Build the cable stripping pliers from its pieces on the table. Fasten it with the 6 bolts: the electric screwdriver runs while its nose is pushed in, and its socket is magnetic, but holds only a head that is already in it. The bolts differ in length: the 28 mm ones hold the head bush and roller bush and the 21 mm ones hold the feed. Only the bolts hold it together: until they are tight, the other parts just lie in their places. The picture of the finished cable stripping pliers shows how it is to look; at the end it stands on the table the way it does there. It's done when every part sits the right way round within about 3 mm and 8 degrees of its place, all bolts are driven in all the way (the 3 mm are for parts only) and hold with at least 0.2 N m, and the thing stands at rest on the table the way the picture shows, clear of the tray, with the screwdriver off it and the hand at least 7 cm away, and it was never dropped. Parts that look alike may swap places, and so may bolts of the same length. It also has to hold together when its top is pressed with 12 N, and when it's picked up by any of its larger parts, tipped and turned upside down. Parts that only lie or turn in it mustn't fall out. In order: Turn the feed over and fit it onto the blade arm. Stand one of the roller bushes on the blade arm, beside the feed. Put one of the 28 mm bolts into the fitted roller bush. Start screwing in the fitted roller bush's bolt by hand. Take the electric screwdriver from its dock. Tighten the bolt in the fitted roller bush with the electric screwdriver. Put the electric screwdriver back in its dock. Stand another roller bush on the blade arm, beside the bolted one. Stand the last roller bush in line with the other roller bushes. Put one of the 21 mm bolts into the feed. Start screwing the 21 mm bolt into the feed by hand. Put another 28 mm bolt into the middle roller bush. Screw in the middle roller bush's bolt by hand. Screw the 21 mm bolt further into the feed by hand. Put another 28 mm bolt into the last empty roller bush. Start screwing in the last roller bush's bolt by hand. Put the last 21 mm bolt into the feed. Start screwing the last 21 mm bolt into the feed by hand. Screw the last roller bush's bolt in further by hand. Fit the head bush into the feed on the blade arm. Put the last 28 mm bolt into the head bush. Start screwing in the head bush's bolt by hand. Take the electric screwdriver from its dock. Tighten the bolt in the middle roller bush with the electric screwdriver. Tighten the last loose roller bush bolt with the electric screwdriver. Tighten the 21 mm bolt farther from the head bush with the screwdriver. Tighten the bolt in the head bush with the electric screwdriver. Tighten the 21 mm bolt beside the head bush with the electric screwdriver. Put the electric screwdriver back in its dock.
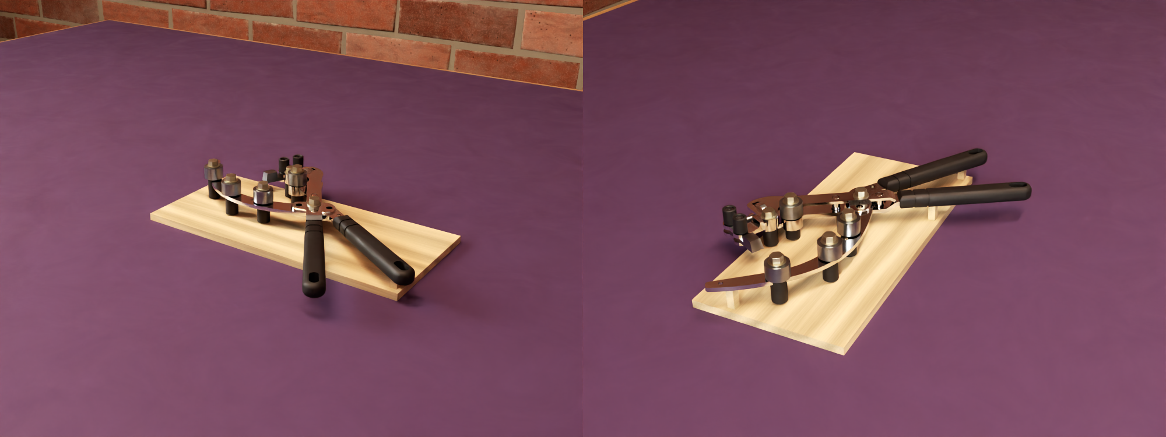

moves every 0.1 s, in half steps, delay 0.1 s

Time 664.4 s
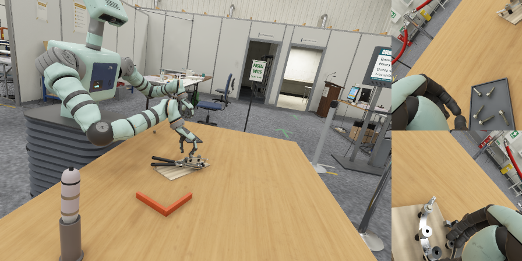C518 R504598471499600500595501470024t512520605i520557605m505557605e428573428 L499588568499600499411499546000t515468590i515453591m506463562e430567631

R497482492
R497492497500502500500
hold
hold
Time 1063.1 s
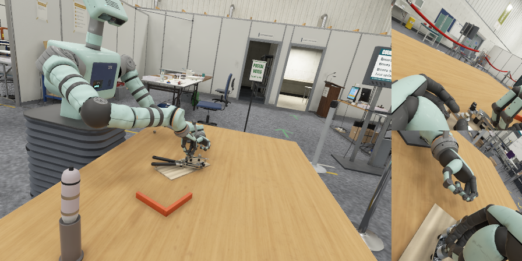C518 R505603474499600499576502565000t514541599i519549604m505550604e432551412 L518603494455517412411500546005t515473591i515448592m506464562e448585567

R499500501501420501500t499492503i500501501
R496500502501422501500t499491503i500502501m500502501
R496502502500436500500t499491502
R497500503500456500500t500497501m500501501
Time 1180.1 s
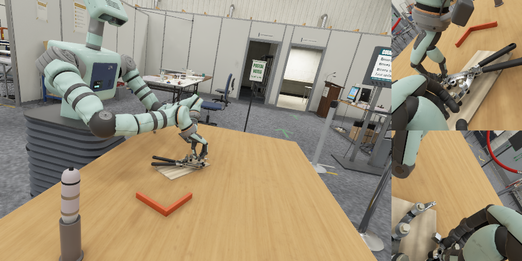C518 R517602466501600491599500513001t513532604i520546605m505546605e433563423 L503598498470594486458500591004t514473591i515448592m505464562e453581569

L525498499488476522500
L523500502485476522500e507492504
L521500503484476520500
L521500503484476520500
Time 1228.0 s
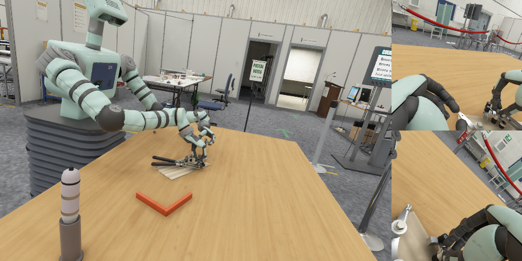C518 R517605467510600498581491442003t513532604i520546605m506548605e439560432 L523598496460549423411501546004t514473591i515448592m505464562e452582571

R496498502501534499500
R496498502499514501500
Rm500498499
hold
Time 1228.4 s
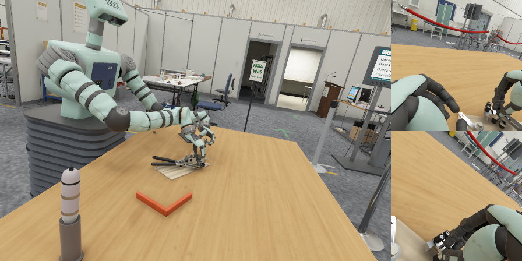C518 R517605467510599497567491426002t513532604i520546605m506549605e440562437 L523598496460549423411501546004t514473591i515448592m505464562e452582571

hold
Rt500502500
Rt500501500m500499500
Rt500499500i500501500m500501500
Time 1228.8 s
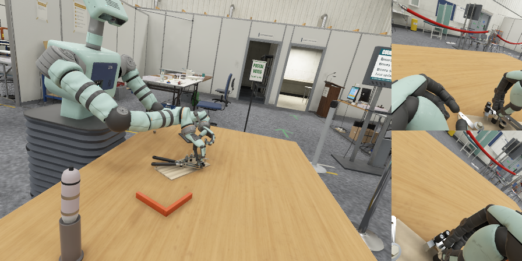C518 R517605467510599496567491426004t513532604i520547605m506549605e440562437 L523598496460549423411501546004t514473591i515448592m505464562e452582571

Rt500498500i500502500m500502500
Rt500497500i500503500m500503500
Rt500497500i500503500m500503500
hold
Rt500498500i500503500m500501500
R497498497500494500500t500498500
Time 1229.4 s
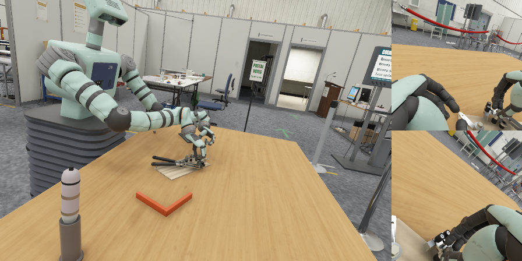C518 R517605467510599496567491426010t513529604i520550605m506552605e440562437 L523598496460549423411501546004t514473591i515448592m505464562e452582571

R497496497499478501500
R499496499496458502500
R499496499494432503500t500499500e489472438
R497496497493414505500
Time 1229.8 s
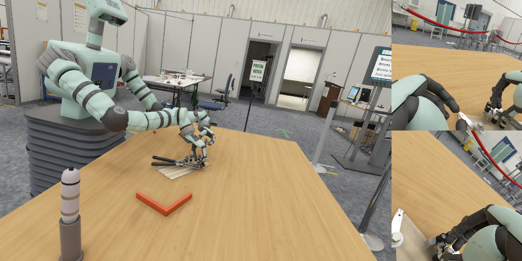C518 R517605467509599496587490451012t513527604i520551605m506552605e438559428 L523598496460549423411501546004t514473591i515448592m505464562e452582571

R497496497490406505500
R497496500490404505500
R497496500493406505500e494452456
R499496499495406506500
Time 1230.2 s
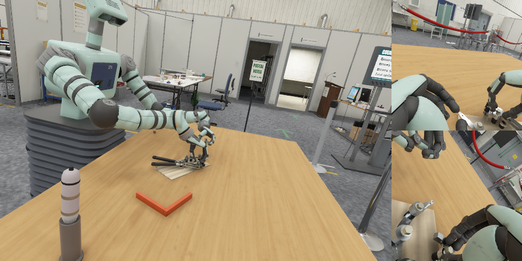C518 R517605466509599494599492513013t513527604i520551605m506552605e435553418 L523598496460549423411501546004t514473591i515448592m505464562e452582571

R499494499493408507500
R500492497493410505500
R501492499493408505500
R501492501493410505500
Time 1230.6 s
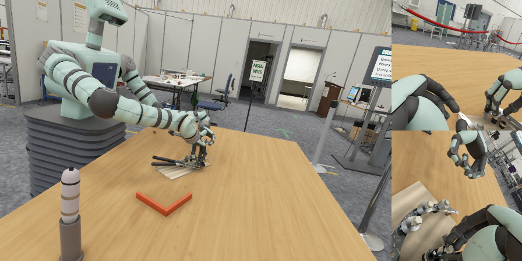C518 R518605466508599493561500580013t513527604i520552605m506552605e438545416 L523598496460549423411501546004t514473591i515448592m505464562e452582571

R499494504497426503500
R497496503497446503500
R497496503497470500500
hold
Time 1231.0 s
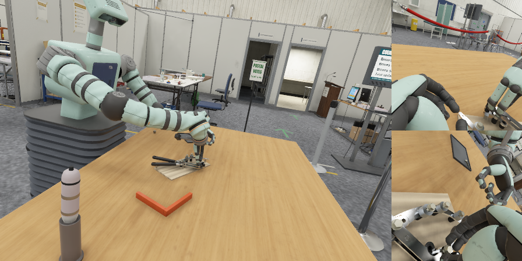C518 R518605467509599495524503597013t513527604i520552605m506552605e441547424 L523598496460549423411501546004t514473591i515448592m505464562e452582571

hold
Rt500502500i500498500m500498500
Rt500504500i500496500m500495500
R497498500t500504500
Rt500501500i500501500m499500500
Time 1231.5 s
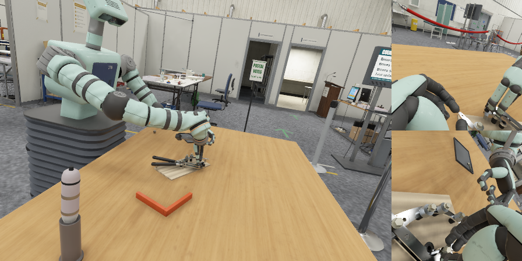C518 R518605467510599495522503597008t513529604i520549605m506549605e442547425 L523598496460549423411501546004t514473591i515448592m505464562e452582571

Rt500504499i500499500m499499499
Ri500498500
R497496500500504500500m500498500
R497496500501520499500
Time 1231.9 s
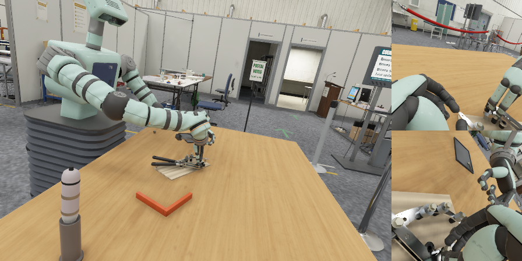C518 R518605467509599495523503597005t513531604i520548605m505548604e442547425 L523598496460549423411501546004t514473591i515448592m505464562e452582571

R497496500504542498500
R497496500506566497500t500503499
R497498500507584495500
R496498502510586495500
